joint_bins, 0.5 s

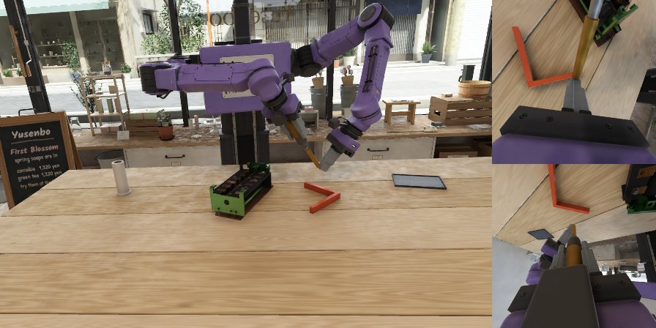R joints 91 17 89 78 -35 -84 117, 491 82 207, -26 52 -82, -64 -73 -26, 30. L joints 129 36 16 107 7 -43 102, 448 180 79, -9 -57 -81, -97 -14 21, 0. Torso joints 717. Base. Camera 1412 -186 475, -93 12 -35, 14 99 -6

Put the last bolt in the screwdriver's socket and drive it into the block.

128 128 128 128 128 128 128 0 128 128 128 128 128 128 128 0 128 128 128 128
